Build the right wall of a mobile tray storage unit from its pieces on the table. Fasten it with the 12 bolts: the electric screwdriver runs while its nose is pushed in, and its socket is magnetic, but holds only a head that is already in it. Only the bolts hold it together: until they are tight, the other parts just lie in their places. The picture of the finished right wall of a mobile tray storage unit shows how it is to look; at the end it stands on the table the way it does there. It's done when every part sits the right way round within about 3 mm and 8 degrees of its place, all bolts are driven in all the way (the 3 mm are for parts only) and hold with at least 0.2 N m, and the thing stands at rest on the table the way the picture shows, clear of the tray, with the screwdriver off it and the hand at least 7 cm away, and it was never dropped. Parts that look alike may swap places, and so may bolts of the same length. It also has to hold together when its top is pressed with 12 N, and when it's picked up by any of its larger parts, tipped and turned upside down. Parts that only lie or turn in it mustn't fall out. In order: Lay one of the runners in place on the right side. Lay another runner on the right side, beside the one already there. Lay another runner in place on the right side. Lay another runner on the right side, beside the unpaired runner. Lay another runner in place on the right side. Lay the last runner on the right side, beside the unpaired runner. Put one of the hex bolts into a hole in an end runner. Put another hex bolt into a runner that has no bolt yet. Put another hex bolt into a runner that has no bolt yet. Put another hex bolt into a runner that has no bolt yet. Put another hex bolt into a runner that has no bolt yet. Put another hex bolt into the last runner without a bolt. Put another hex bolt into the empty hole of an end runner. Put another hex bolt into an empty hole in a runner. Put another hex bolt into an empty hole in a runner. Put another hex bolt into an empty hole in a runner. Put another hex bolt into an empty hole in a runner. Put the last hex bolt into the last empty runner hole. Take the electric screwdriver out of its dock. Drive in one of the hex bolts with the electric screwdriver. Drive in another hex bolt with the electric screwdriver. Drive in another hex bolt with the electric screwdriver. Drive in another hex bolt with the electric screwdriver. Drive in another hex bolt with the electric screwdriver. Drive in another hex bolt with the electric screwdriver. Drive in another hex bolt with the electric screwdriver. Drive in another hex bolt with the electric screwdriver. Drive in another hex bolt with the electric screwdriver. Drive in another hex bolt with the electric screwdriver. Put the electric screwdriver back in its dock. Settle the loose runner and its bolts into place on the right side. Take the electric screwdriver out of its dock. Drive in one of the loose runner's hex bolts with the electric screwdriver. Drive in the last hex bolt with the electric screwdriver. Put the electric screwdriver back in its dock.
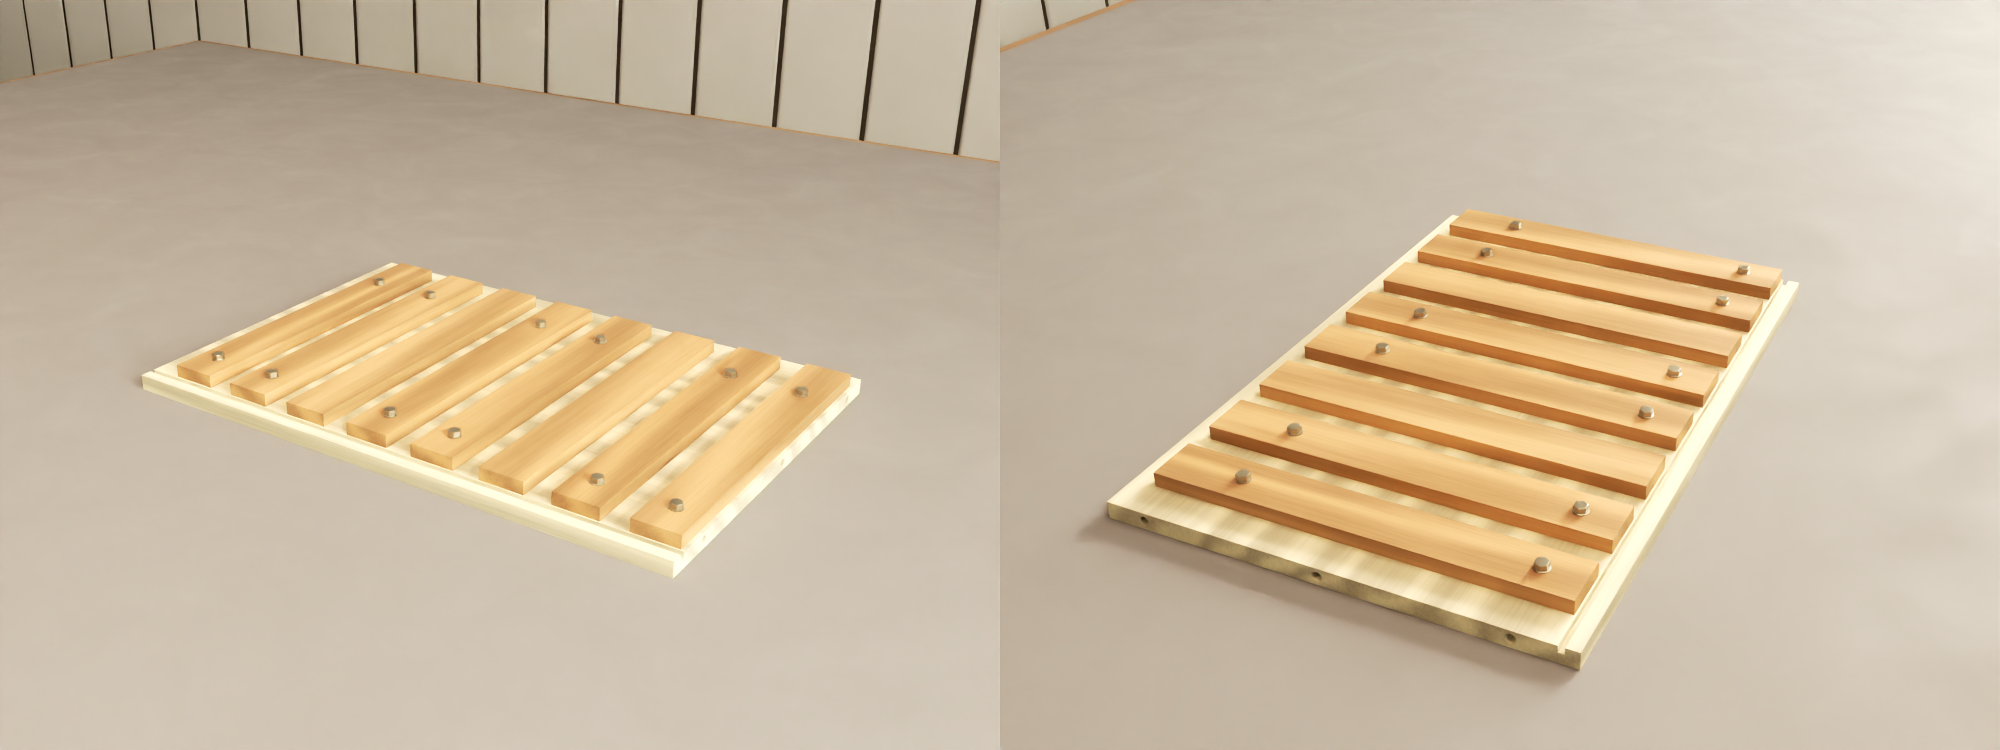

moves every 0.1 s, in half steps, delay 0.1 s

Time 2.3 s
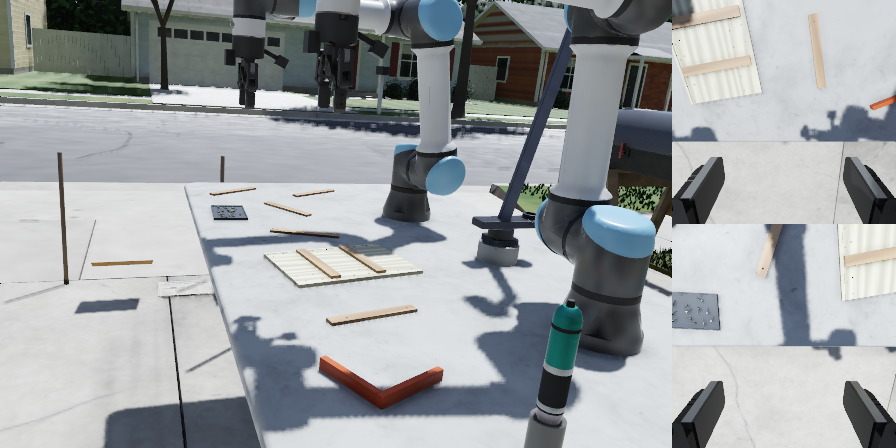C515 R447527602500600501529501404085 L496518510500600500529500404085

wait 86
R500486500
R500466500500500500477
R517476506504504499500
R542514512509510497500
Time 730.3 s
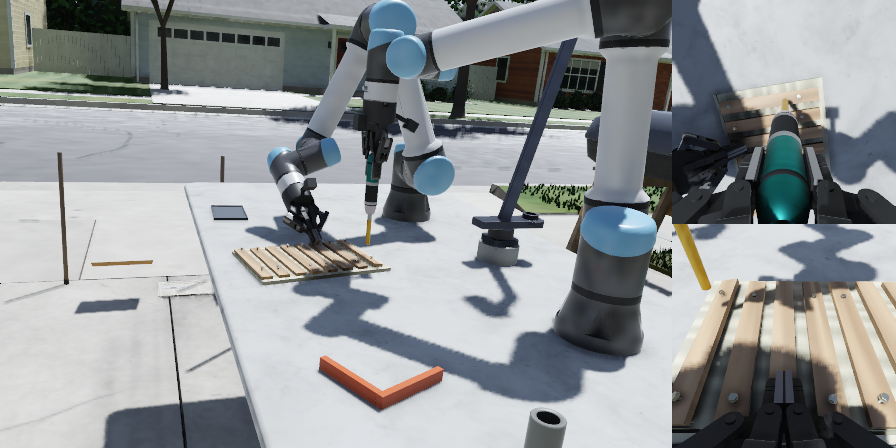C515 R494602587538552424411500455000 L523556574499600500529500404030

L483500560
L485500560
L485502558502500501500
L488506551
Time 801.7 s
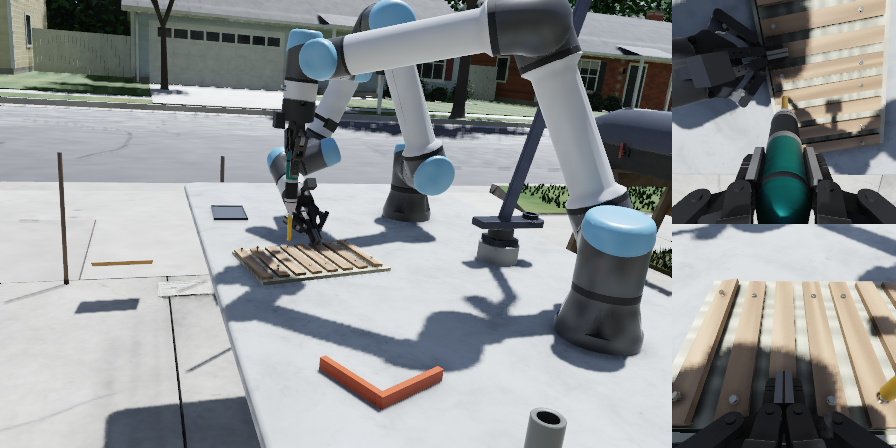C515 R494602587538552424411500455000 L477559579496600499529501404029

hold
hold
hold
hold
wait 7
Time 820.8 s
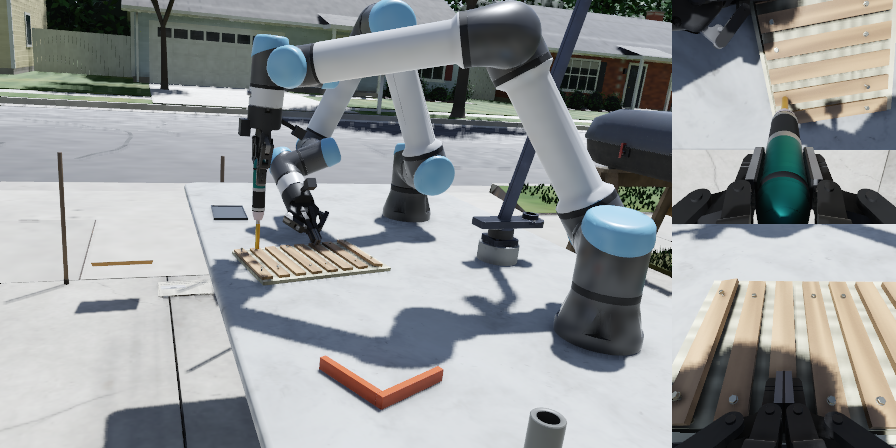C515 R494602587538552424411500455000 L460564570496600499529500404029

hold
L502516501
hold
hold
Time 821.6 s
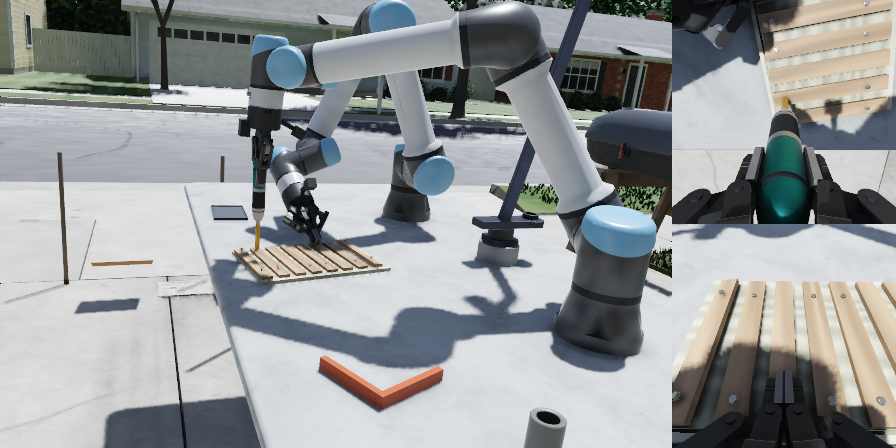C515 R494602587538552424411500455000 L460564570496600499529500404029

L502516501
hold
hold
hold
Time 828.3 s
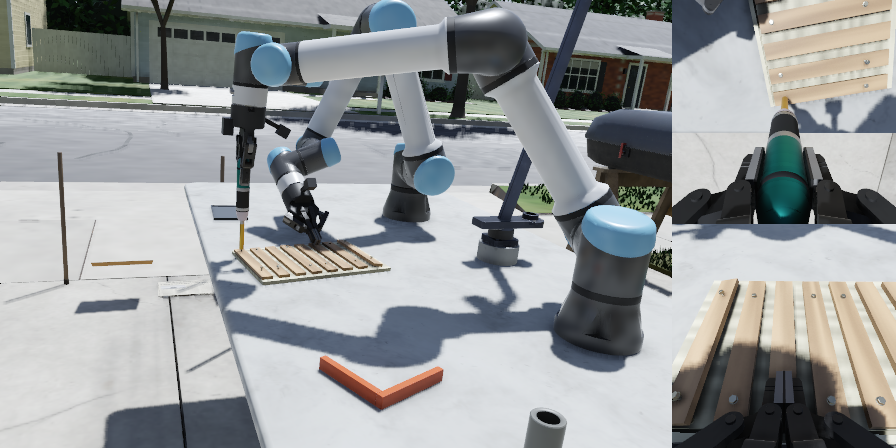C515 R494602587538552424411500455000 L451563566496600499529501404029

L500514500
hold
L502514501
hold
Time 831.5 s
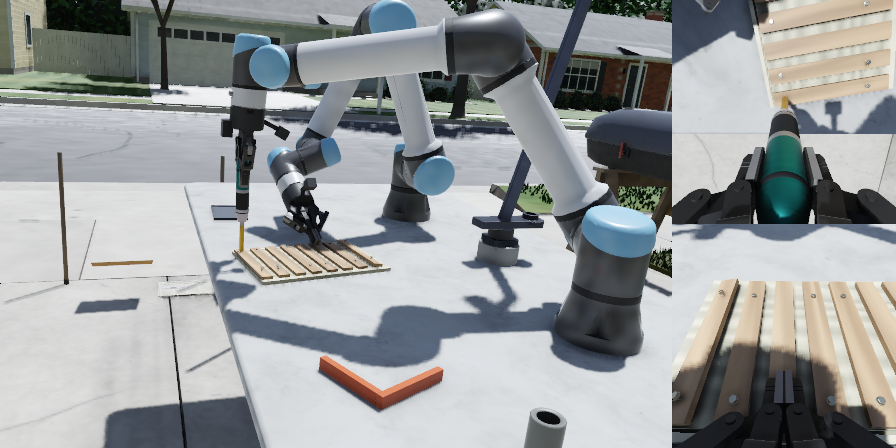C515 R494602587538552424411500455000 L451564566496600499529500404029

L502514501
hold
L499514502
hold
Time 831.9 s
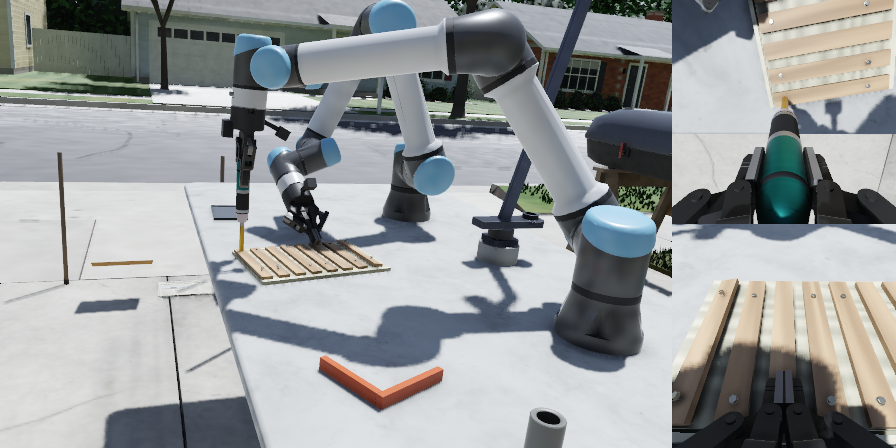C515 R494602587538552424411500455000 L451564566496600499529500404029

L500516500
hold
L500514500
hold
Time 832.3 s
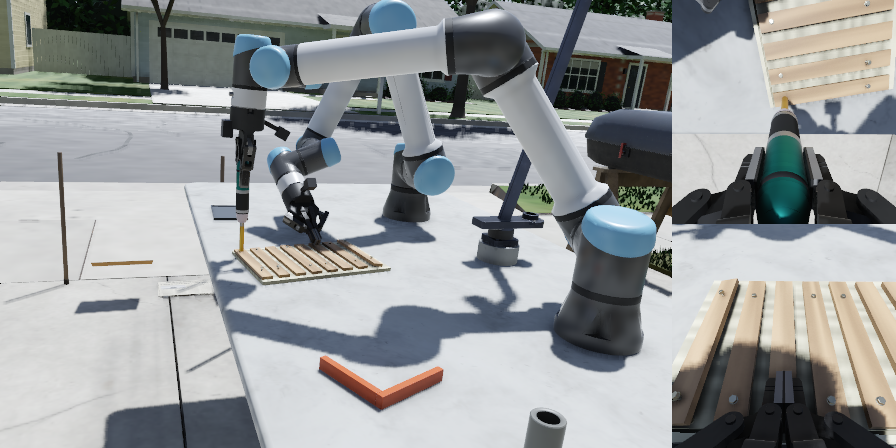C515 R494602587538552424411500455000 L451564566496600499529500404029

hold
hold
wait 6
L500510500
L500504500
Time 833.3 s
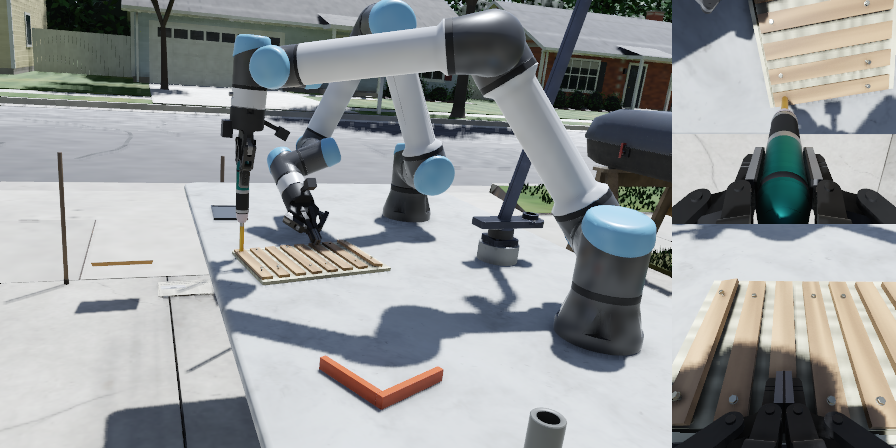C515 R494602587538552424411500455000 L451564566496600499529500404029

L500496500
L500492500
L502486501
L502478501
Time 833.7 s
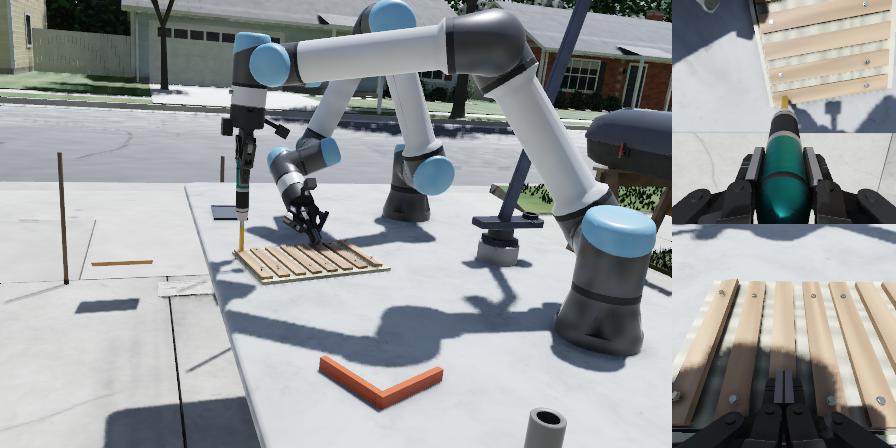C515 R494602587538552424411500455000 L451563566496600499529500404029

L506474489
L513482473
L525490447
L538498428
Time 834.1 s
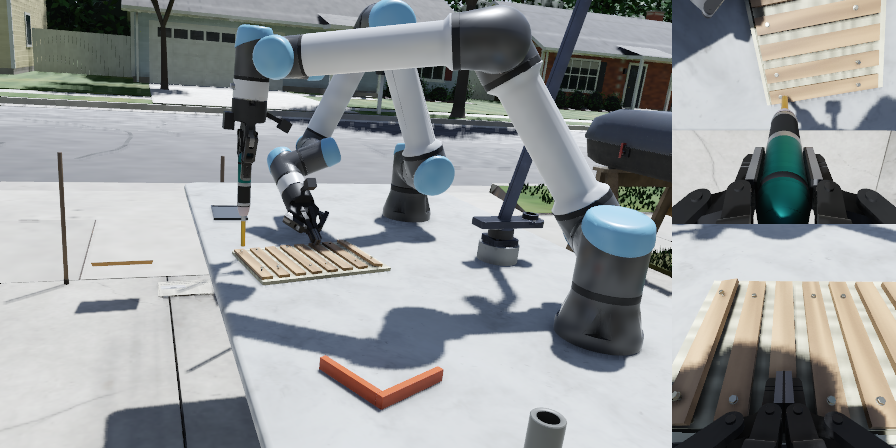C515 R494602587538552424411500455000 L453559563496600499529501404029

L540500421
L537498424
L532498435
L526500445
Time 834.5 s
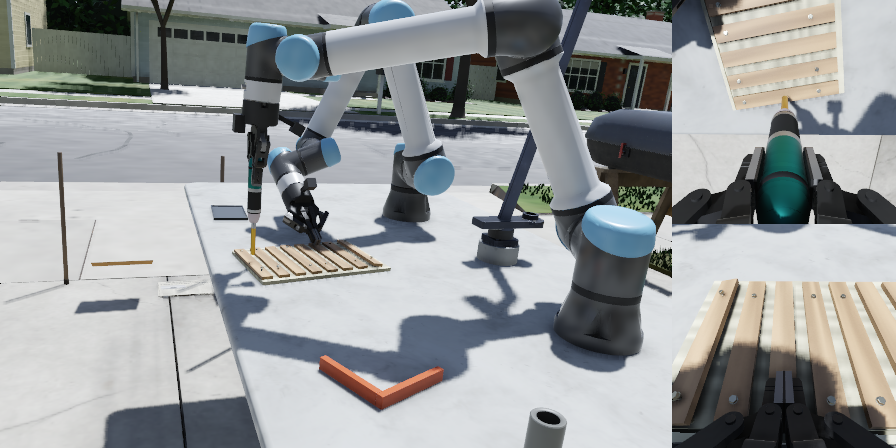C515 R494602587538552424411500455000 L461559547496600500528501404029

L519500462
L513500473
L507498483
L504496489
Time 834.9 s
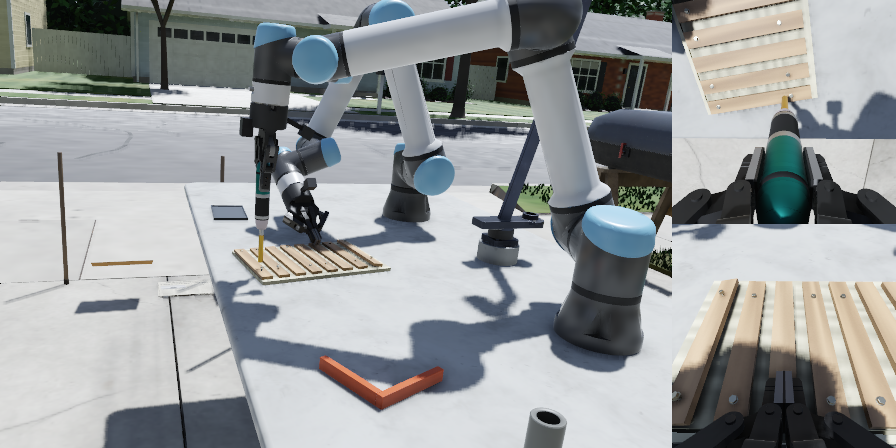C515 R494602587538552424411500455000 L465560538496600500529501404029

hold
hold
L500500500
hold
hold
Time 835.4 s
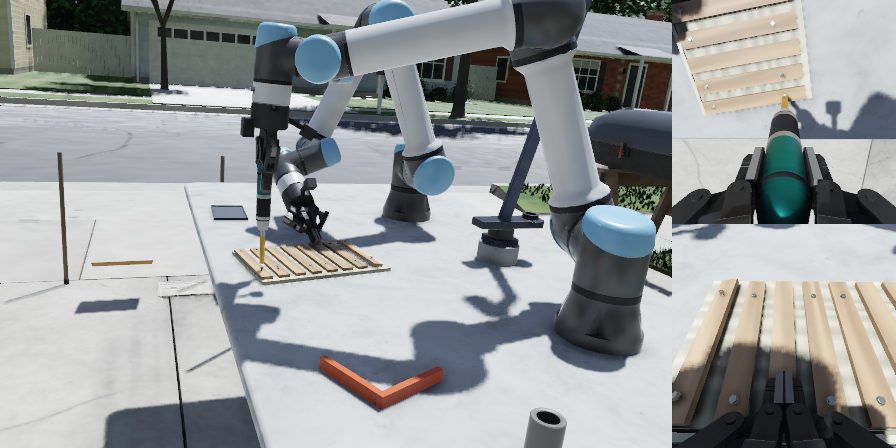C515 R494602587538552424411500455000 L466560537496600499529501404029

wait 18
L502502501
L504508501
L504512501
L502514501
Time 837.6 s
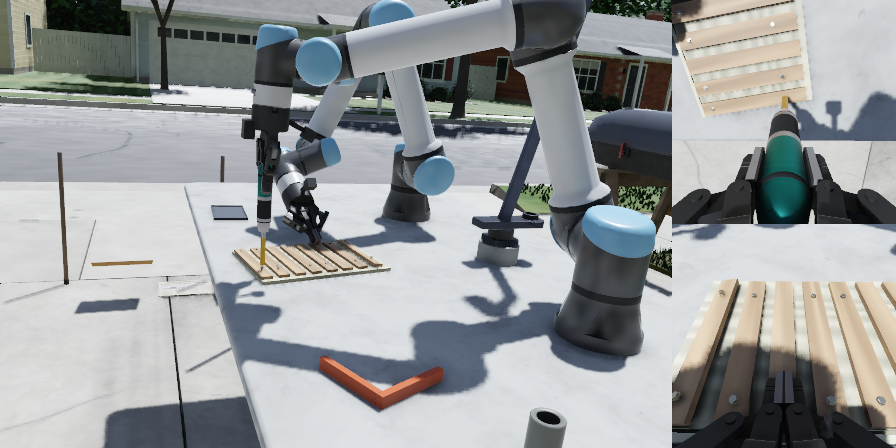C515 R494602587538552424411500455000 L466561537496600500529501404029

L500516500
L500518500
L500516500
hold
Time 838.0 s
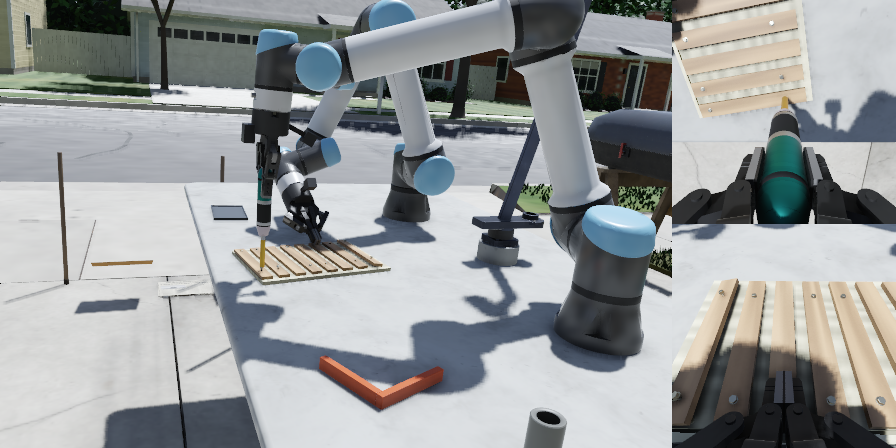C515 R494602587538552424411500455000 L466563537496600499529500404029

hold
L502514501
L502512501
hold
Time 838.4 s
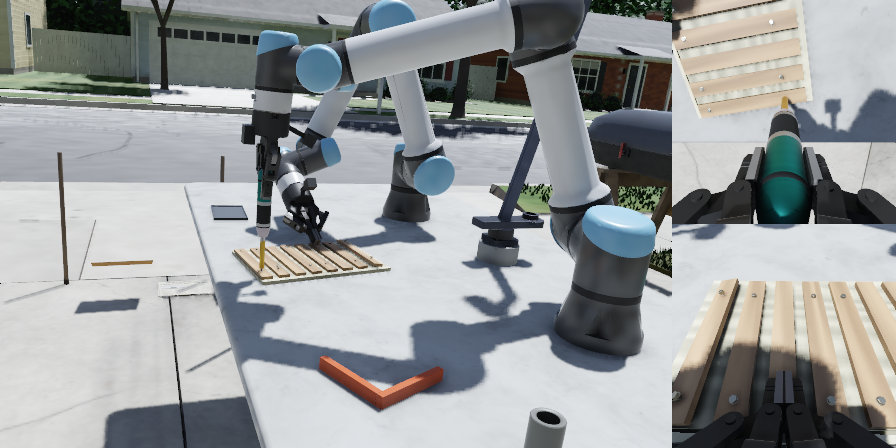C515 R494602587538552424411500455000 L466563537496600499529500404029

L502512501
hold
L502514501
hold
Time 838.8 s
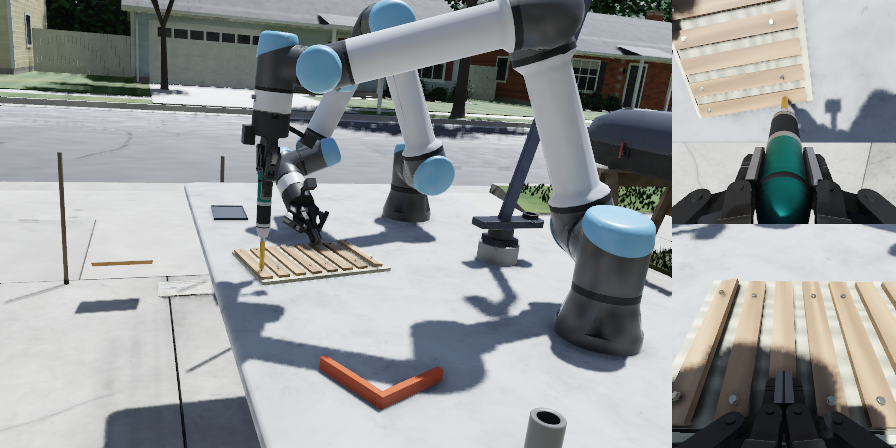C515 R494602587538552424411500455000 L466563537496600499529500404029

hold
L500512500
hold
L501514498
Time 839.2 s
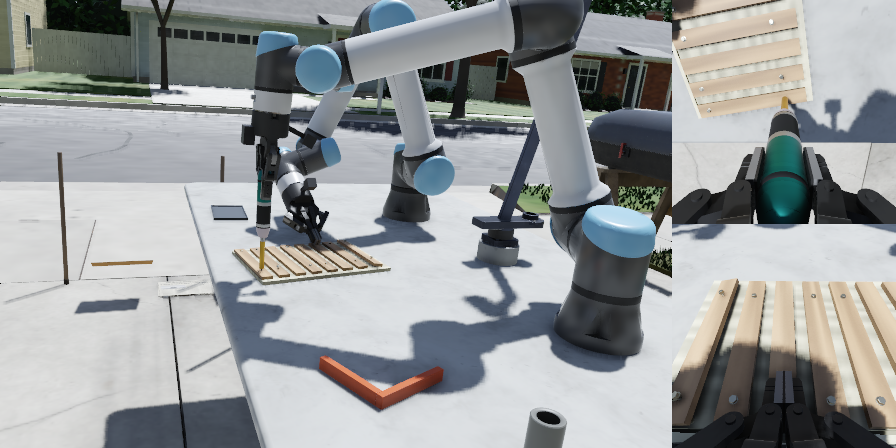C515 R494602587538552424411500455000 L466563537496600499529500404029

hold
L502512501
hold
L502512501
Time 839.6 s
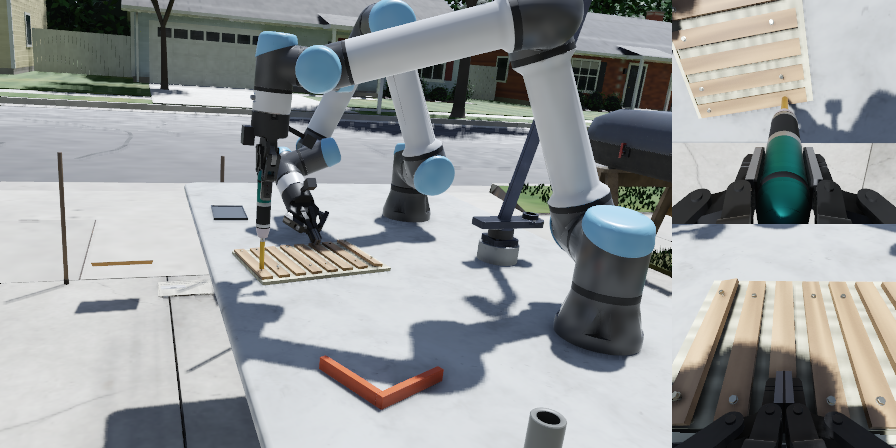C515 R494602587538552424411500455000 L466564537496600499529500404029

L500514500
hold
hold
hold
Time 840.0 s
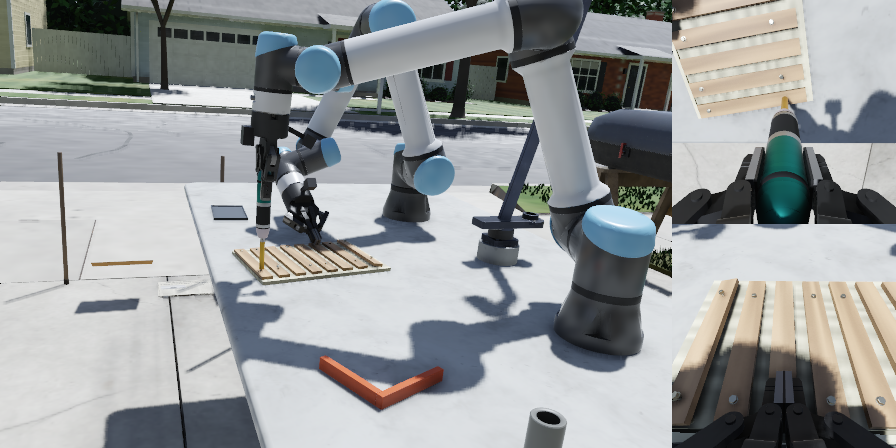C515 R494602587538552424411500455000 L466564537496600499529500404029

L502512501
hold
hold
L502514501
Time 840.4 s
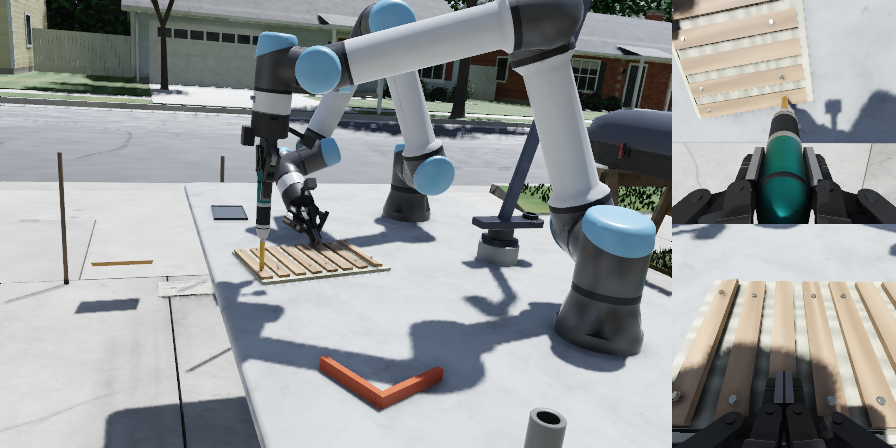C515 R494602587538552424411500455000 L466564537496600499529500404029

hold
hold
hold
hold
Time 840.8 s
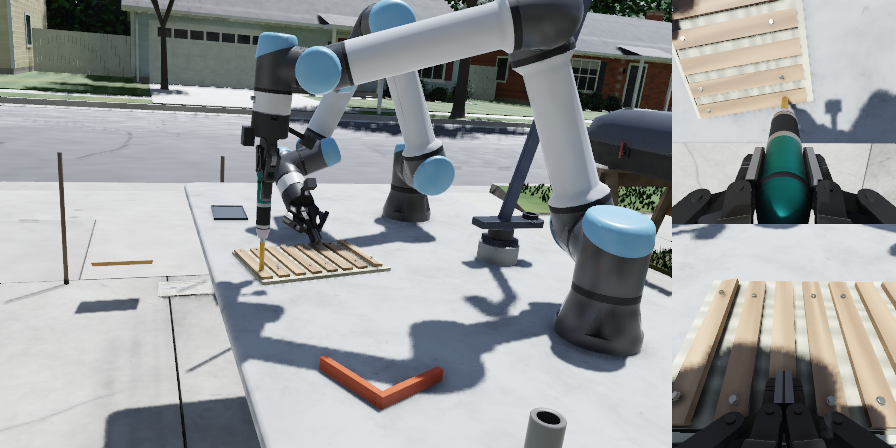C515 R494602587538552424411500455000 L466564537496600499529500404029

hold
hold
hold
L500514500
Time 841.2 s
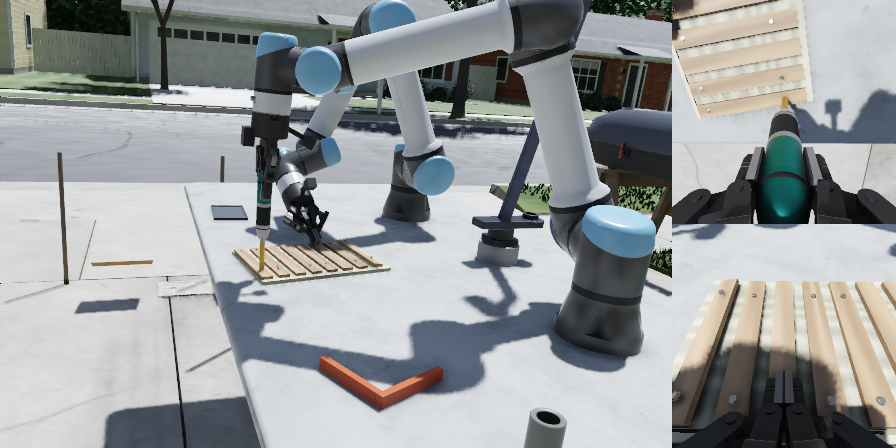C515 R494602587538552424411500455000 L466564537496600499529500404029

hold
hold
hold
hold
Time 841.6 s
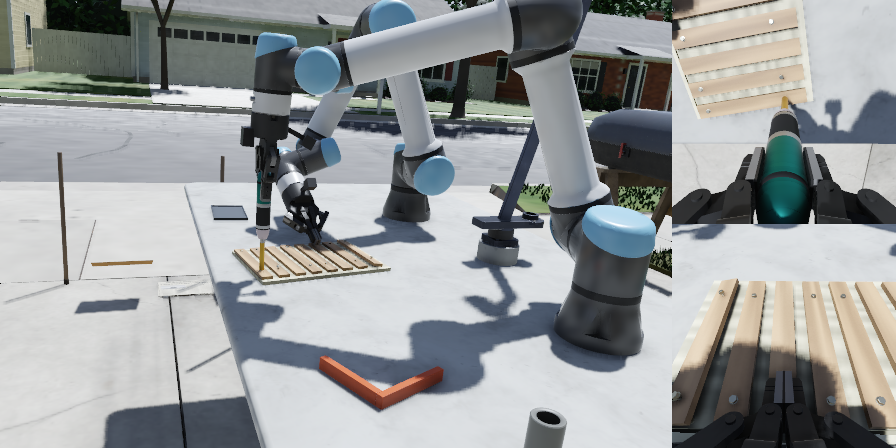C515 R494602587538552424411500455000 L466564537496600499529500404029

hold
hold
hold
L502514501
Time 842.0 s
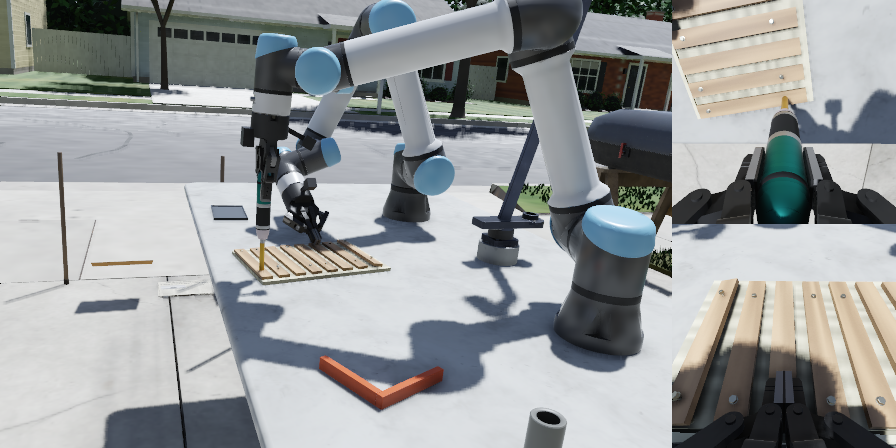C515 R494602587538552424411500455000 L466564537496600499529500404029

hold
hold
hold
hold
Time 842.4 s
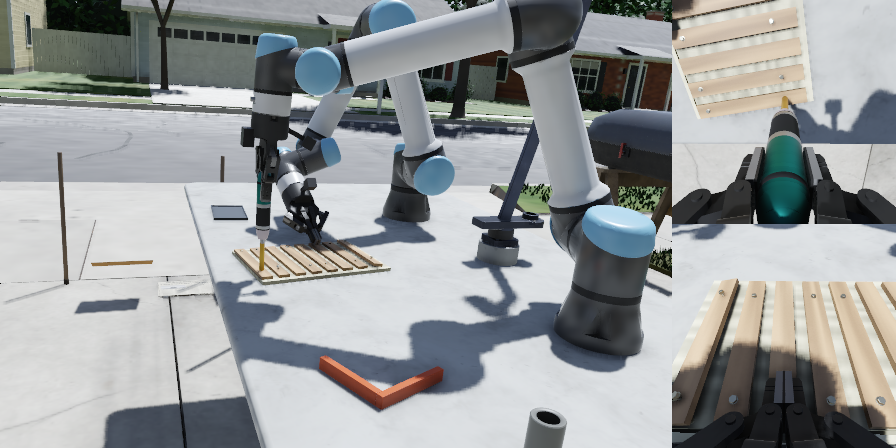C515 R494602587538552424411500455000 L466564537496600499529500404029

hold
hold
hold
hold
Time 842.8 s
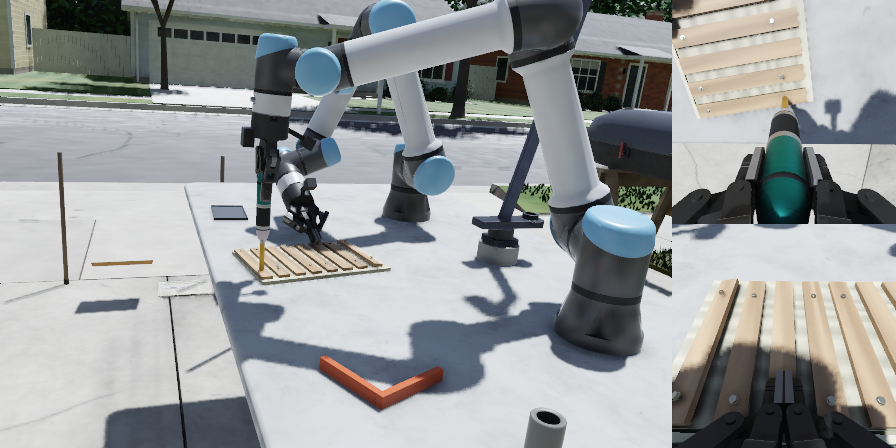C515 R494602587538552424411500455000 L466564537496600499529500404029

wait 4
L502510501
L502504501
L502498501
L502492501
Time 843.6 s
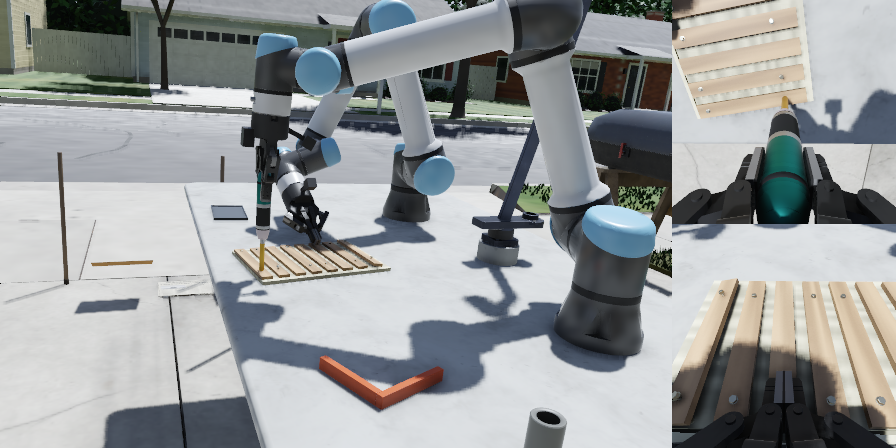C515 R494602587538552424411500455000 L466564537496600499529500404029

L502488501
L502480501
L506474502
L511480506
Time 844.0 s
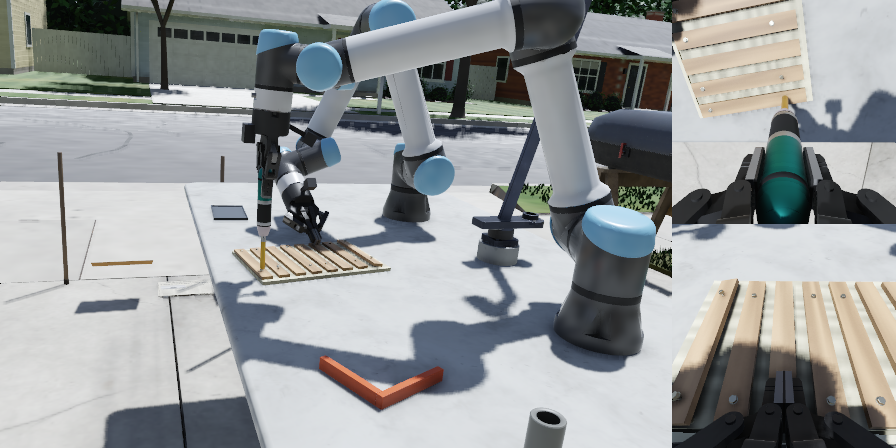C515 R494602587538552424411500455000 L466562537496600499529501404029

L522488511
L529496516
L529498516
L524502512
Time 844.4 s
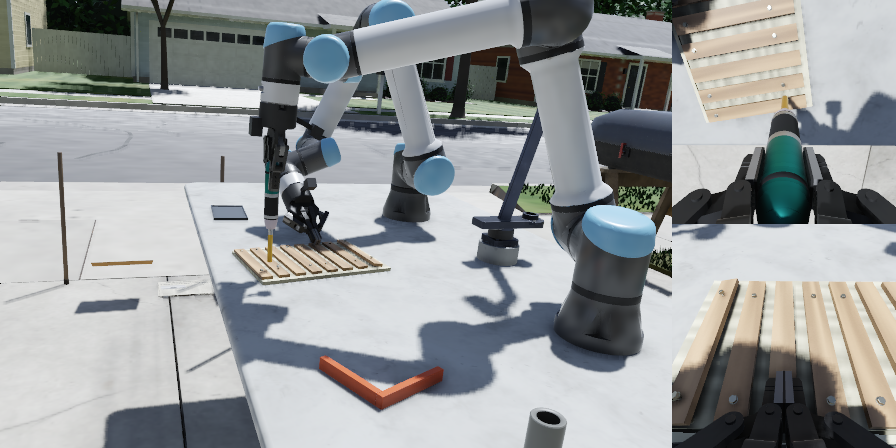C515 R494602587538552424411500455000 L470559539496600500529501404029

L517500507
L509500505
L503498503
L502498501
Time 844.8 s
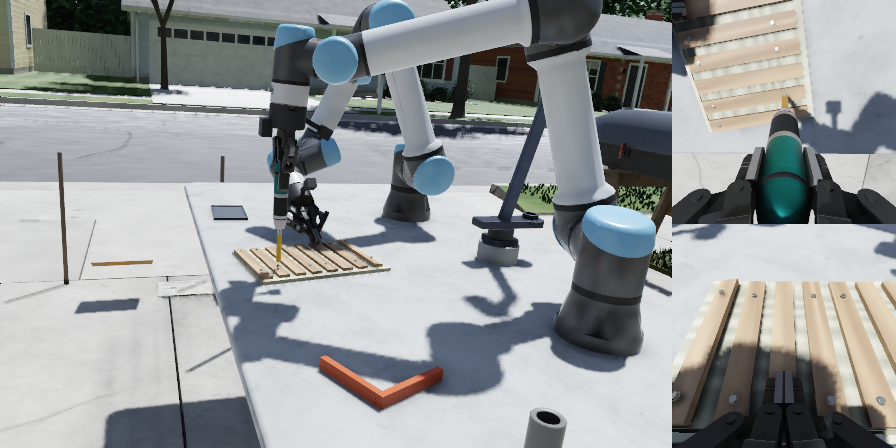C515 R494602587538552424411500455000 L474559541496600499529501404029

hold
hold
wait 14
L500502500
L499508497
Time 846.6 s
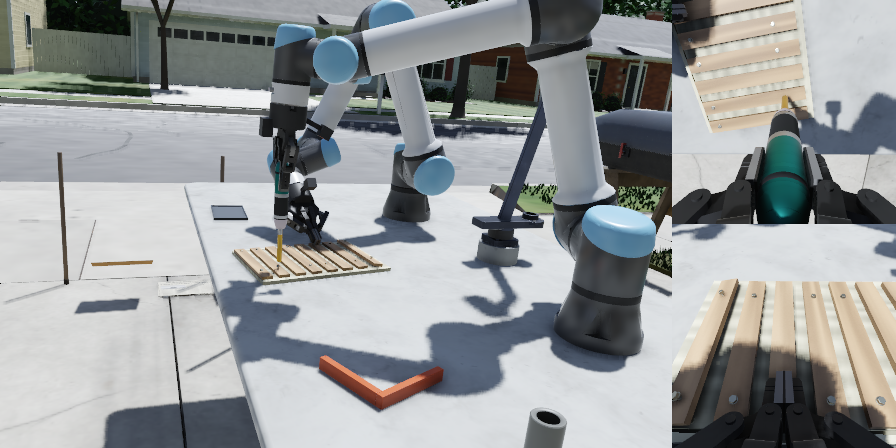C515 R494602587538552424411500455000 L474559541496600500529501404029

L499514497
L500516500
L500516500
L500514500
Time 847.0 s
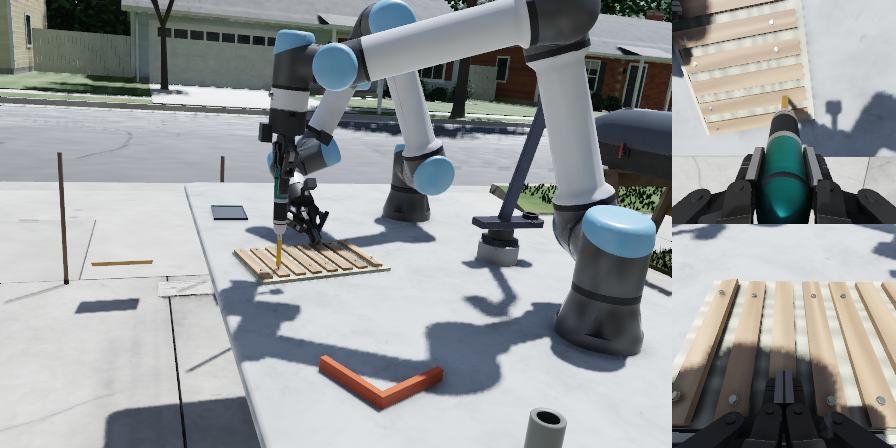C515 R494602587538552424411500455000 L474562541496600500529501404029

L500512500
L500512500
L501512498
L501514498
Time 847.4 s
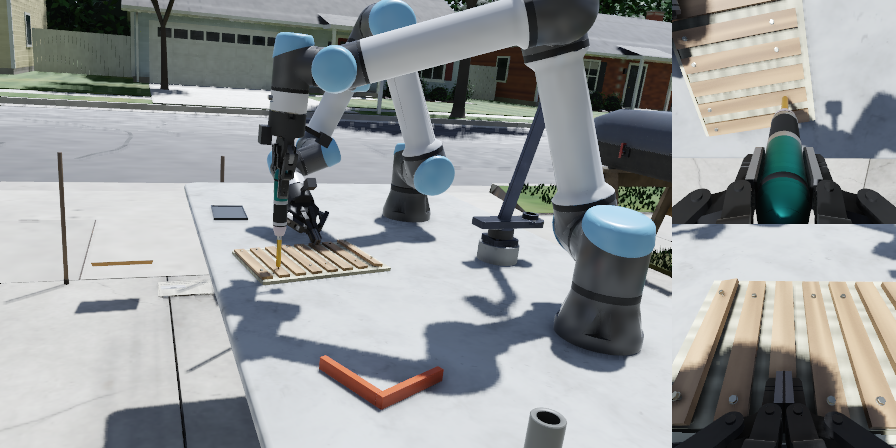C515 R494602587538552424411500455000 L474563541496600500529501404029

hold
hold
L502512501
hold
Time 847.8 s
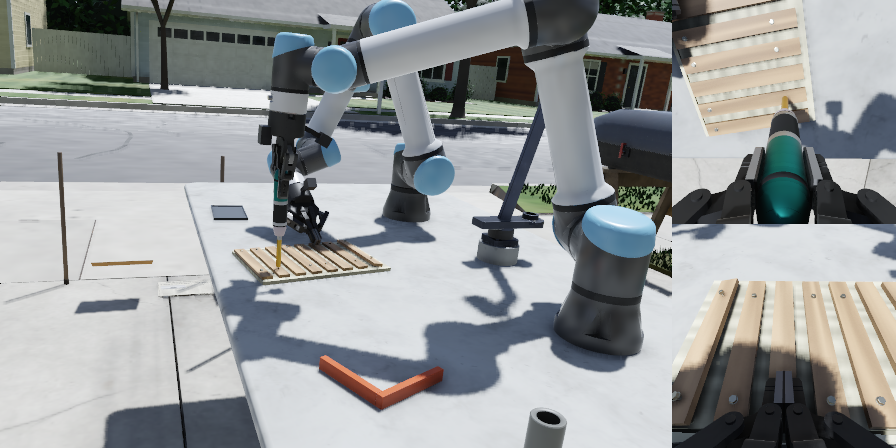C515 R494602587538552424411500455000 L474563541496600500529501404029

hold
L501512498
L502512501
hold
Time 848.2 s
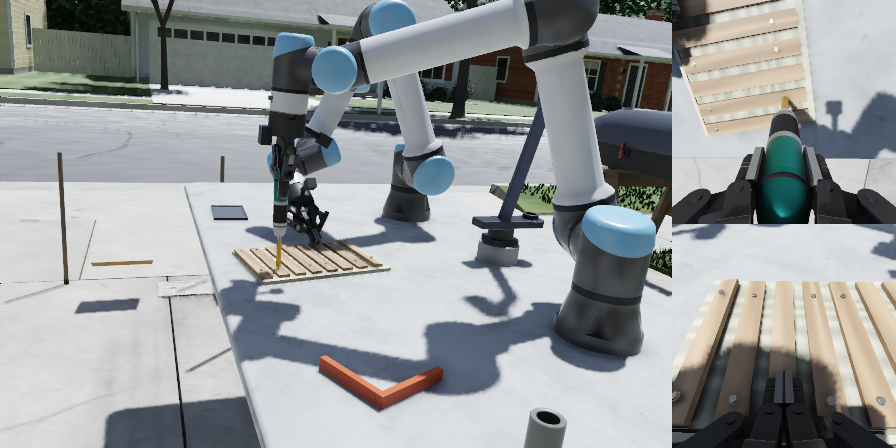C515 R494602587538552424411500455000 L474563541496600500529501404029

hold
L502514501
hold
L502512501
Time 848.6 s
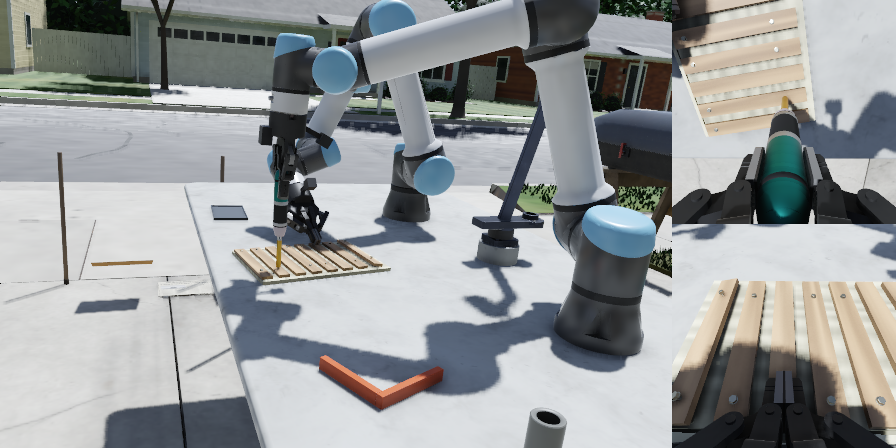C515 R494602587538552424411500455000 L474563541496600499529500404029

hold
hold
hold
L500512500
